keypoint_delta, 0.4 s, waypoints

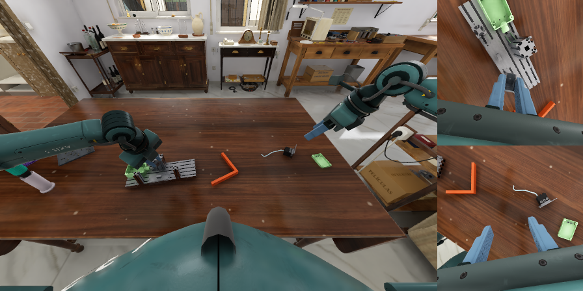R 312 305 369, -29 91 28, 73 2 69, 60. L -229 410 330, 1 96 29, 52 -25 82, 17. Base. Head 0 45. Camera 562, 0 71 71, 100 0 0

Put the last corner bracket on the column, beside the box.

R502499499505500505495496503 L433508512476516448509502469 B500500500
